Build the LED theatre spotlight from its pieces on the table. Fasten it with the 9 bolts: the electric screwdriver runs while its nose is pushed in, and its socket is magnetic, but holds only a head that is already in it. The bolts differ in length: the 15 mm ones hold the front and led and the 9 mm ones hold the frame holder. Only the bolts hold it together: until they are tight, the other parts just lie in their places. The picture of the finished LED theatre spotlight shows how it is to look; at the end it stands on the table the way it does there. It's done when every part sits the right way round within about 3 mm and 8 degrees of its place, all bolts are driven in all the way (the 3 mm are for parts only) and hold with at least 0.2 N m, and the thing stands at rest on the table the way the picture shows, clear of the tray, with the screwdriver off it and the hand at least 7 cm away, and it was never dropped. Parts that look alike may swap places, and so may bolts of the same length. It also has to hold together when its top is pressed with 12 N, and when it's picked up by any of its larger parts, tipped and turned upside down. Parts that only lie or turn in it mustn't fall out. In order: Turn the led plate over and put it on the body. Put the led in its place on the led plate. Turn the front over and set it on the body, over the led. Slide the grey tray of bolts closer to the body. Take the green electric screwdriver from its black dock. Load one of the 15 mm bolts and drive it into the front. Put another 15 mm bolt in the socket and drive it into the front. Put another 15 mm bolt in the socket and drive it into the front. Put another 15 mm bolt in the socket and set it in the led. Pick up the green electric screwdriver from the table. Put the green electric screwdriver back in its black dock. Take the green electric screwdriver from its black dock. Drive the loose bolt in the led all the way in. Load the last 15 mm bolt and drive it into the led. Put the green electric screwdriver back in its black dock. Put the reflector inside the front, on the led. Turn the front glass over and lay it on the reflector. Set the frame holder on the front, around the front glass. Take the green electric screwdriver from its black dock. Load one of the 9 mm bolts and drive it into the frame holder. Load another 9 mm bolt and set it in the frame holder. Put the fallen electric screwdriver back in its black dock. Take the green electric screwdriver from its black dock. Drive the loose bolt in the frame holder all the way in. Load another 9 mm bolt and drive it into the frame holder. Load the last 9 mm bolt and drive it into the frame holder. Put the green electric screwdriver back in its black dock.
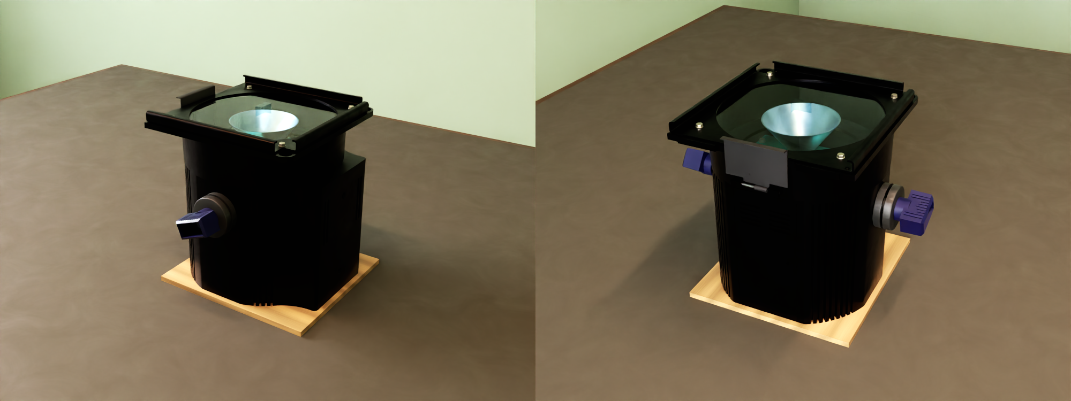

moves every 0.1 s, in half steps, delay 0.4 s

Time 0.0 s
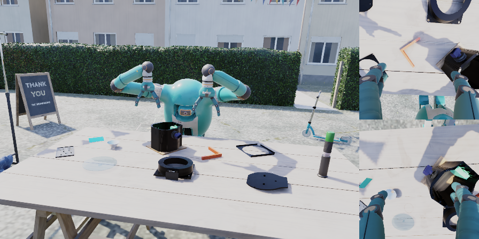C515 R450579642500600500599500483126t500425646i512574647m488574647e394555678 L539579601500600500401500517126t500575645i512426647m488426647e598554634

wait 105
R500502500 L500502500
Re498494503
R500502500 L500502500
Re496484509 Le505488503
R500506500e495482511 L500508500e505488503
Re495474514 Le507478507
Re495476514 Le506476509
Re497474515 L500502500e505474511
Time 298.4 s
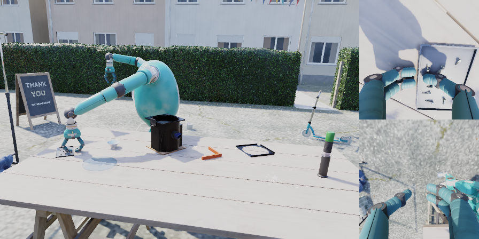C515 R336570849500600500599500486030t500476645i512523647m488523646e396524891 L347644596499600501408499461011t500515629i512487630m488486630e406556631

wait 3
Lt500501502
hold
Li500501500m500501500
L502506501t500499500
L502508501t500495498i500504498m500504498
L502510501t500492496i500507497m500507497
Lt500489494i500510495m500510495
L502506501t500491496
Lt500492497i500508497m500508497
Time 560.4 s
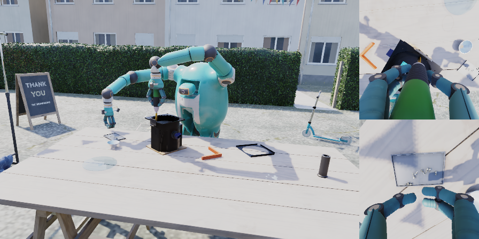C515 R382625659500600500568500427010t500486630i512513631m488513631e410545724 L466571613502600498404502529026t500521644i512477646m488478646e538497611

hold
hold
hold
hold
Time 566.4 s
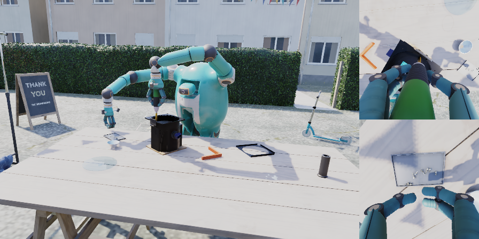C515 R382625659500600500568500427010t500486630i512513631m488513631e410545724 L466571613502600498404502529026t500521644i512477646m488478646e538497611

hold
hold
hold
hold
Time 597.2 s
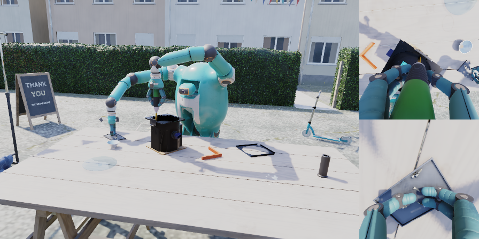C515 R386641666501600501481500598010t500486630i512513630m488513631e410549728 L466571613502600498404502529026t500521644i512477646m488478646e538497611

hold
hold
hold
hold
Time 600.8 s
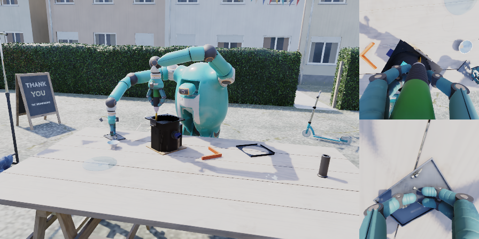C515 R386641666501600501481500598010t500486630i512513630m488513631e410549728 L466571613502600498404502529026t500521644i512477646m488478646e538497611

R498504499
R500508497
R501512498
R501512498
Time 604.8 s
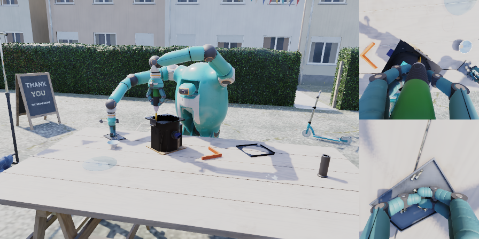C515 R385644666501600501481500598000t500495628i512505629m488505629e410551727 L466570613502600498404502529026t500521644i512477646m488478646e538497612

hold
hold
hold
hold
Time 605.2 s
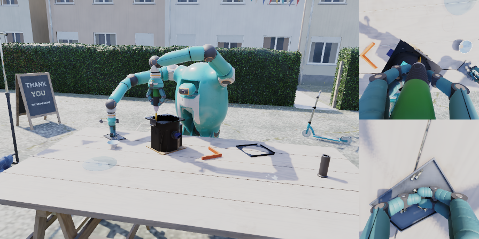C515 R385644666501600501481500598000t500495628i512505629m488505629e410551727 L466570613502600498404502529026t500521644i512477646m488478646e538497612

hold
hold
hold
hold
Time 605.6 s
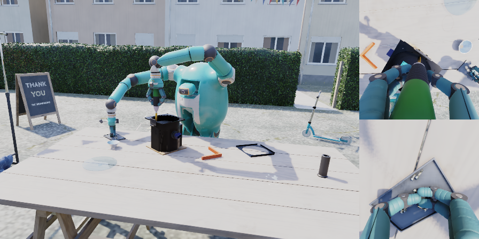C515 R385644666501600501481500598000t500495628i512505629m488505629e410551727 L466570613502600498404502529026t500521644i512477646m488478646e538497612

hold
hold
hold
hold
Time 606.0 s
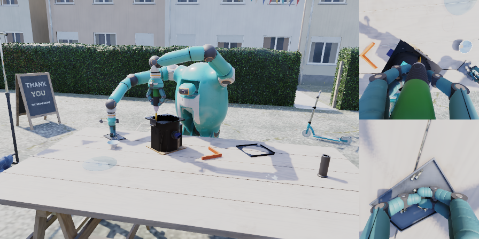C515 R385644666501600501481500598000t500495628i512505629m488505629e410551727 L466570613502600498404502529026t500521644i512477646m488478646e538497612

hold
hold
hold
hold
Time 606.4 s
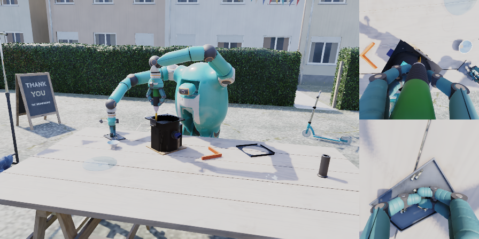C515 R385644666501600501481500598000t500495628i512505629m488505629e410551727 L466570613502600498404502529026t500521644i512477646m488478646e538497612

hold
hold
hold
Lm500516494
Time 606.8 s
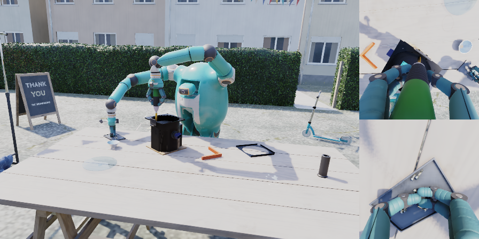C515 R385644666501600501481500598000t500495628i512505629m488505629e410551727 L466570613502600498404502529026t500521644i512477646m488478646e538497612

hold
hold
hold
hold
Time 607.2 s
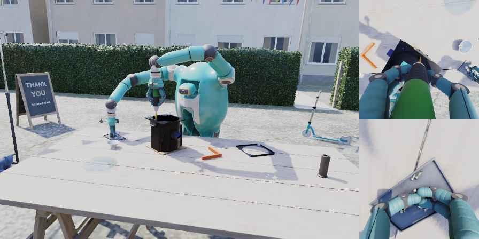C515 R385644666501600501481500598000t500495628i512505629m488505629e410551727 L466570613502600498404502529026t500521644i512477646m488478646e538497612

hold
hold
hold
hold
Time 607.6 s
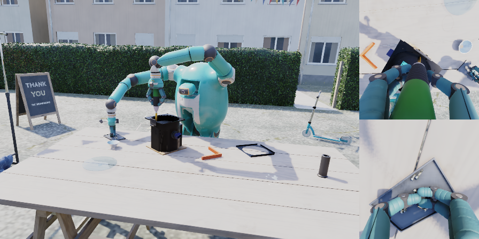C515 R385644666501600501481500598000t500495628i512505629m488505629e410551727 L466570613502600498404502529026t500521644i512477646m488478646e538497612

hold
hold
hold
hold
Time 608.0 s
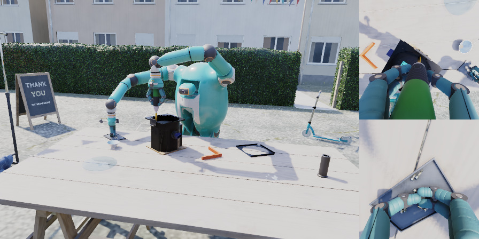C515 R385644666501600501481500598000t500495628i512505629m488505629e410551727 L466570613502600498404502529026t500521644i512477646m488478646e538497612

hold
hold
hold
hold
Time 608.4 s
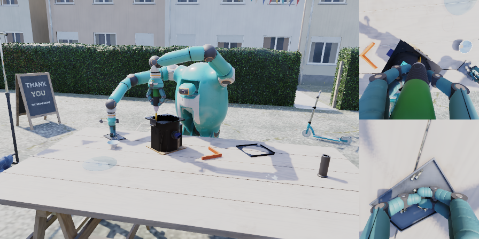C515 R385644666501600501481500598000t500495628i512505629m488505629e410551727 L466570613502600498404502529026t500521644i512477646m488478646e538497612

hold
hold
R500496500
R500490500
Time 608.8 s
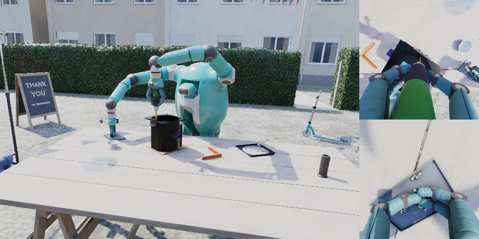C515 R385644666501600501481500598000t500495628i512505629m488505629e410551727 L466570613502600498404502529026t500521644i512477646m488478646e538497612

R506470499492494497500
R516450501480486491500
R530434502467476484500 Lm500515495
R545424502458468480500 L502504501
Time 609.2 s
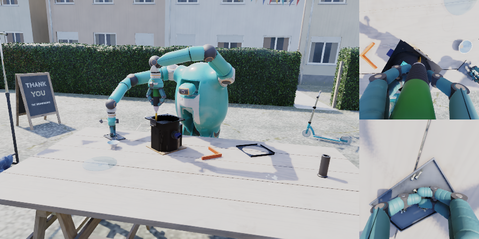C515 R386644666501600501481500598000t500495628i512505629m488505629e410551728 L466570613502600498404502529026t500521644i512477646m488478646e538497612

R560424498450466480500
R573434497447466482500
R581440496444466486500
R584442498443468487500
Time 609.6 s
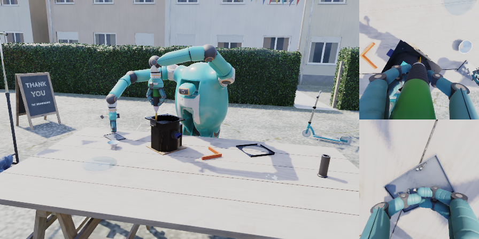C515 R389634666508599487472515595000t500495628i512505629m488505629e407545738 L466570612502600498404502529026t500521644i512477646m488478646e538497611

R586442496441470490500
R584444495439474494500e518516566
R583446492439476497500i500499500m500499500
R581444493438480498500t500502499
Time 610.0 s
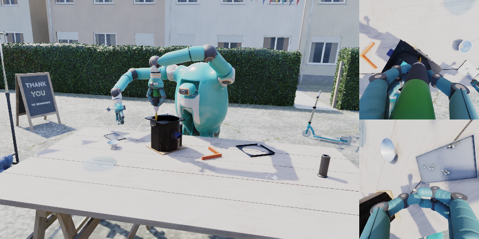C515 R405618665526586456454552572000t500495628i512505629m488505629e407542759 L466570613502600498404502529026t500521644i512477646m488478646e538497611

R581448493438482498500i500498499m500498499e534584553
R579448492440486499500i500499500e546616546
R561458493450492499500
R538472497466496500500t500502499i500498499m500498499
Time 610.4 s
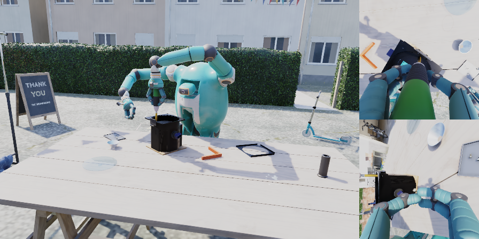C515 R424605663541558430445577532000t500495628i512505629m488505629e410545774 L466570613502600498404502529026t500521644i512477646m488478646e538497612

R519484497480498501500t500503499m500497499
hold
R501500498i500498499
Ri500497499
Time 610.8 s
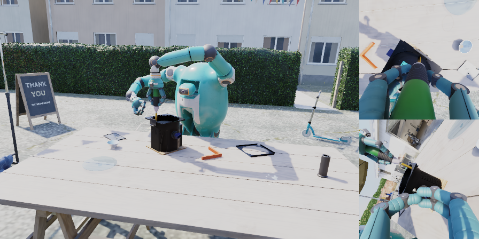C515 R440593662549526417444582492000t500496628i512505629m488505629e419564784 L466570613502600498404502529026t500521644i512477646m488478646e538497611

hold
R500502500m500497499
Rt500503498
hold
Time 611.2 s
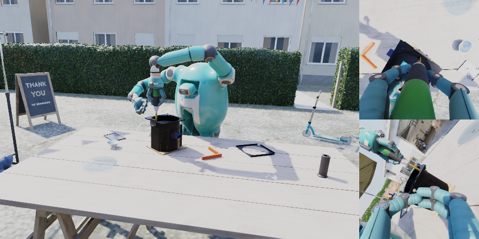C515 R442591661550519415443581485000t500496628i512504629m488505630e421569785 L466570613502600498404502529026t500521644i512477646m488478646e538497611

hold
hold
hold
hold
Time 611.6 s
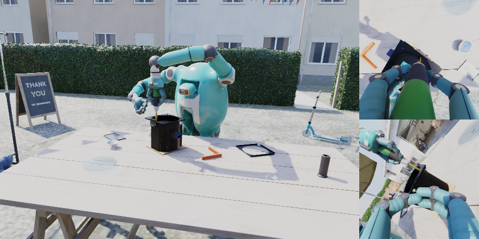C515 R443591661550519415443581485000t500496628i512504630m488504630e421569785 L466570613502600498404502529026t500521644i512477646m488478646e538497611

hold
hold
hold
hold
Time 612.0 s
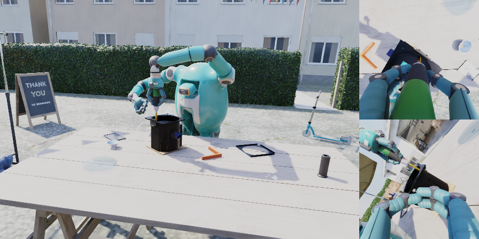C515 R443591661550519415444581485000t500496628i512504630m488504630e421569785 L466570613502600498404502529026t500521644i512477646m488478646e538497611

hold
hold
hold
hold
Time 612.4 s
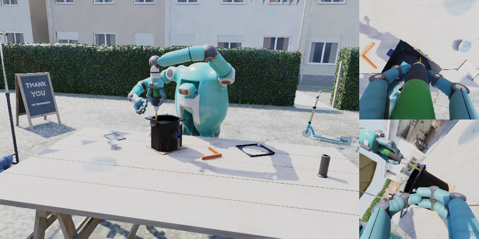C515 R443591661550519415444581485000t500496628i512504630m488504630e421569785 L466570613502600498404502529026t500521644i512477646m488478646e538497611

hold
hold
hold
hold
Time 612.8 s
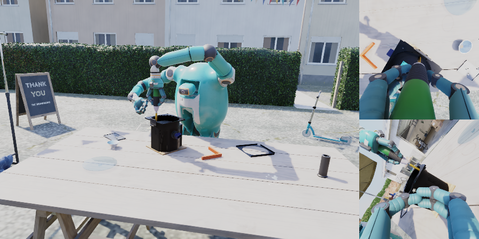C515 R443591661550519415444581485000t500496628i512504630m488504630e421569785 L466570613502600498404502529026t500521644i512477646m488478646e538497611

hold
hold
hold
hold
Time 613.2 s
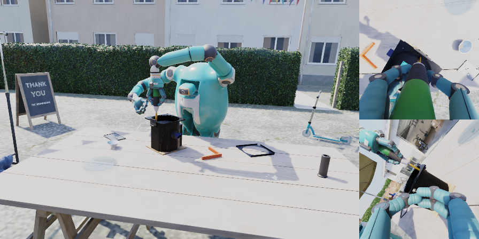C515 R443591661550519415444581485000t500496628i512504630m488504630e421569785 L466570613502600498404502529026t500521644i512477646m488478646e538497611

hold
hold
hold
hold
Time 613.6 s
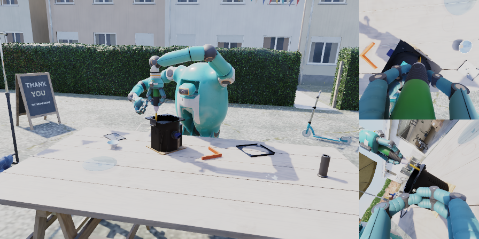C515 R443591661550519415444581485000t500496628i512504630m488504630e421569785 L466570613502600498404502529026t500521644i512477646m488478646e538497611

hold
hold
hold
hold
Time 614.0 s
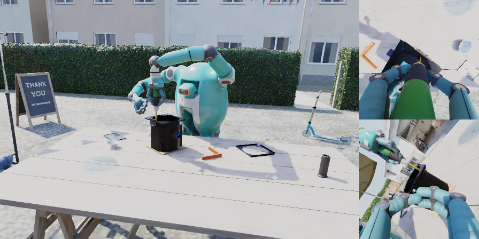C515 R443591661550519415444581485000t500496628i512504630m488504630e421569785 L466570613502600498404502529026t500521644i512477646m488478646e538497611

hold
hold
hold
hold
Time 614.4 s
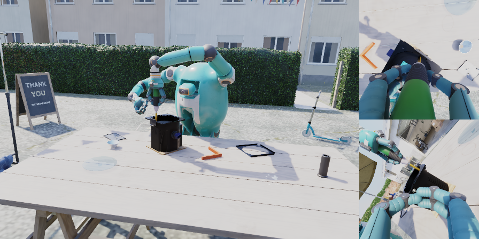C515 R443591661550519415444581485000t500496628i512504630m488504630e421569785 L466570613502600498404502529026t500521644i512477646m488478646e538497611

hold
hold
hold
hold
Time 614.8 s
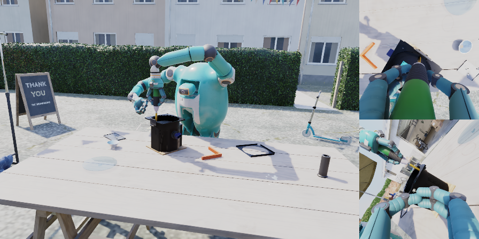C515 R443591661550519415444581485000t500496628i512504630m488504630e421569785 L466570613502600498404502529026t500521644i512477646m488478646e538497611

hold
hold
hold
hold
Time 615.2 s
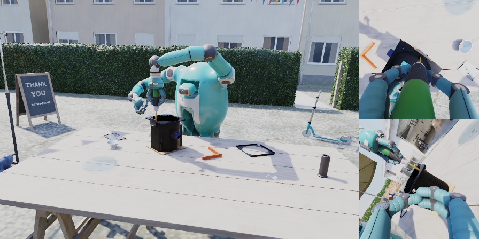C515 R443591661550519415444581485000t500496628i512504630m488504630e421569785 L466570613502600498404502529026t500521644i512477646m488478646e538497611

hold
hold
hold
hold
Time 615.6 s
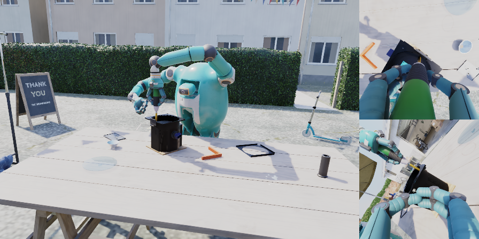C515 R443591661550519415444581485000t500496628i512504630m488504630e421569785 L466570613502600498404502529026t500521644i512477646m488478646e538497611

hold
hold
hold
hold
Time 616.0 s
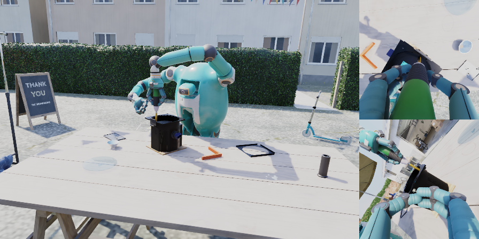C515 R443591661550519415444581485000t500496628i512504630m488504630e421569785 L466570613502600498404502529026t500521644i512477646m488478646e538497611

L500494500
L500482500499500502500
L500460500
L500438503
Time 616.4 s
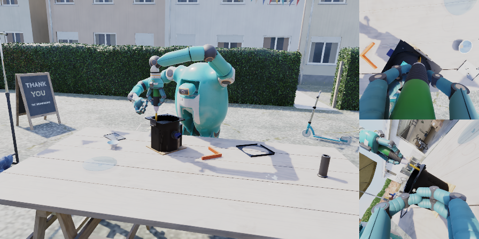C515 R443591661550519415444581485000t500496628i512504630m488504630e421569785 L466570613502600498404502529026t500521644i512477646m488478646e538497611

R507504493501500498500 L499428509502500501500
R514510480503500495500 L494426515508500503500
R517514468506502492500 L482444536519500511500
R522516462507502490500 L471472563530500516500
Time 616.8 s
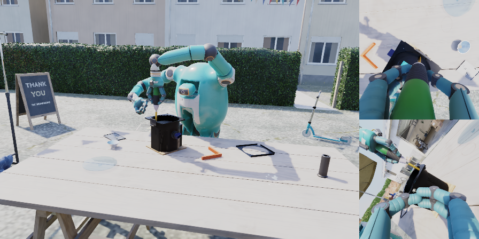C515 R442591661550519415444581485000t500496628i512504630m488504630e421569785 L466566612501600498404502529026t500521644i512477646m488478646e539495612

R520508468505502493500 L465492578537500521500e504516488
R513498478502502497500 L466498581538500522500
R509490487 L475498563530500516500
R508486491501500498500 L484500540519500511500
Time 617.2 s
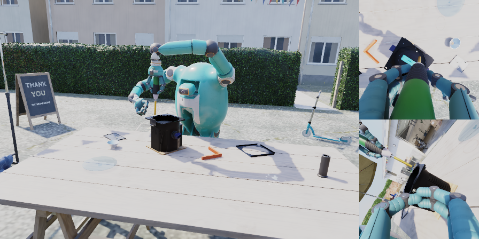C515 R445593657550519416446583487000t500496628i512504630m488504630e420571781 L464552617497600505404496529026t500521644i512477646m488478646e541491613

R505482493 L491498520510500507500
R503486495
hold
hold
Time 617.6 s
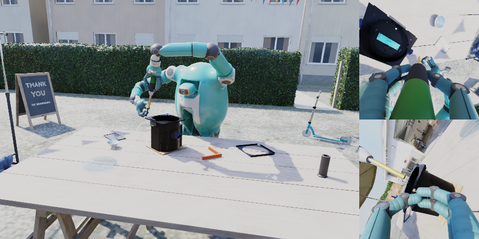C515 R448593652550519415449586489000t500496628i512504630m488504630e418571775 L457551633484594529406476525026t500521644i512477646m488478646e542495610

R500500500
hold
hold
hold
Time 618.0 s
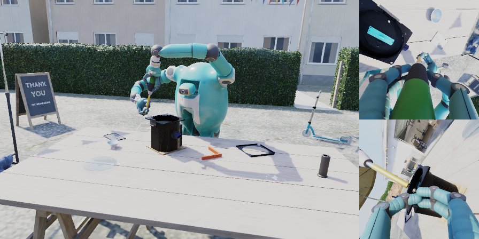C515 R449590651550519416449586489000t500496628i512504630m488504630e417569774 L456551636481592533407472524026t500521644i512477646m488478646e542496610

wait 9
L502498501
hold
L500498500
hold
hold
hold
hold
hold
hold
hold
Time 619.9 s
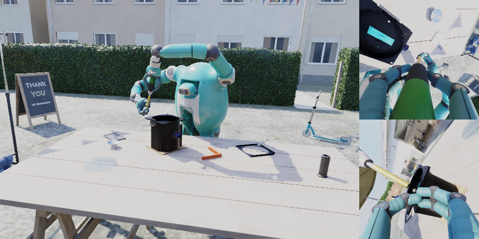C515 R449590651550519416450586489000t500496628i512504630m488504630e417569774 L456551636481592533407472524026t500521644i512477646m488478646e542496610

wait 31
R501496498
R502490494
R503488492
R502490494
R502492497
R501494498
R501496498
R502498497
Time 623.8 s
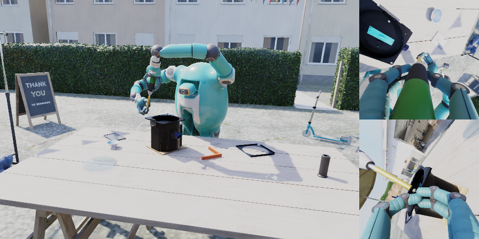C515 R449588650550519416450586489000t500496628i512504630m488504630e416568773 L456551636481592533407472524026t500521644i512477646m488478646e542496610

R505500496
R505502496
R504502498503500502500 L500498500501496498500
R500498500509498508500 L500498500503490495500
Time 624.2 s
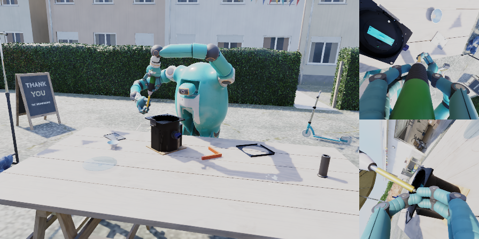C515 R450587649550519416450586489000t500496628i512504630m488504630e415567773 L456551636481592533407472524026t500521644i512477646m488478646e542496610

R499496502511498512500 L500498500506478492500
R499498502512498514500 L498498499508462486500
R499498502510500510500 L498498499510452482500
L498496499511448481500
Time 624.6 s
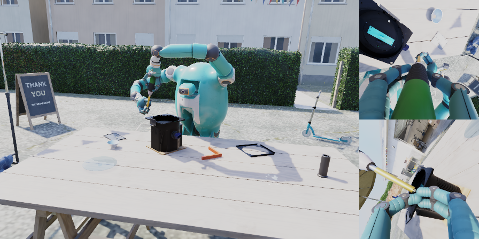C515 R450588648550520416449585490000t500496628i512504630m488504630e415566772 L456551636481592534407472523026t500521644i512477646m488478646e542496610

R499500502502500501500 L501498498511448481500e500484510
L501498498511450481500
R500500500 L501496498513450482500
R501500498 L501498498513450482500
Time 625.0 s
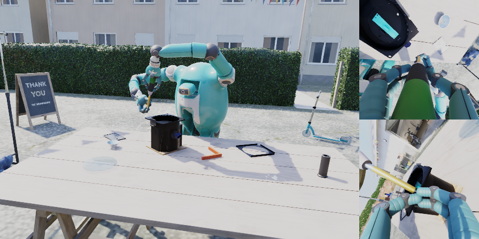C515 R450587649549531418442581496000t500496628i512504630m488504630e411555769 L456551636481592534402481497026t500521644i512477646m488478646e541495611

L501498498511450481500
L501498498511450481500
R500498503 L501498498511450481500e498484513
L501498498511450481500
